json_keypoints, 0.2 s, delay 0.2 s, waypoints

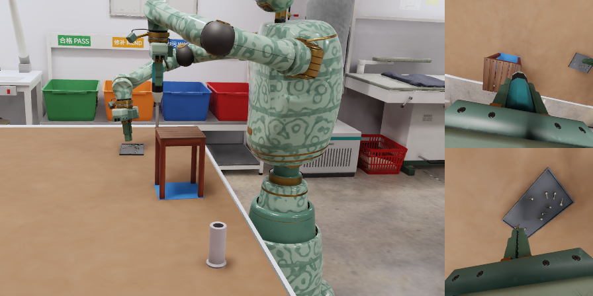R 575 -266 64, -10 14 -98, -63 -77 -5, 2. L 492 97 350, 0 -1 -100, 2 -100 1, 34. Base. Camera 620 1620 588, -21 -94 -28, -98 21 5
{"right": {"points": [587.5, -282.7, 182.1, 582.1, -257.1, 64.5, 568.5, -273.9, 63.5]}, "left": {"points": [492.4, 97.7, 470.5, 492.4, 70.0, 350.6, 491.3, 124.0, 350.3]}, "base": [0.0, 0.0, 0.000]}

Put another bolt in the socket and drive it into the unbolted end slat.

{"right": {"points": [554.6, -228.7, 237.0, 553.1, -179.4, 127.2, 548.4, -198.1, 120.7]}, "left": {"points": [493.1, 96.2, 468.1, 492.3, 86.7, 348.0, 492.0, 106.7, 348.1]}, "base": [0.0, -0.5, 0.000]}
